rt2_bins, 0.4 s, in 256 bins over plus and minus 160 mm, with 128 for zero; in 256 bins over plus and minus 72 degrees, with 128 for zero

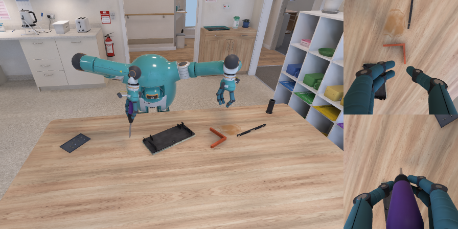R 489 -135 968, 19 -16 -97, -91 -40 -11, 24, tips 0 -20 144, 12 22 146, -12 21 145. L 522 379 1023, 0 0 -100, 91 41 0, 24, tips 0 21 145, 12 -20 147, -12 -20 147. Base. Camera 1442 -44 1586, -83 12 -55, 14 99 0

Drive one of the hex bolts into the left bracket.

0 150 184 130 139 143 154 236 128 128 128 128 128 128 128 128 128 128 128 128 128 128 128 206 128 128 128 128 128 128 128 128 128 128 128 128
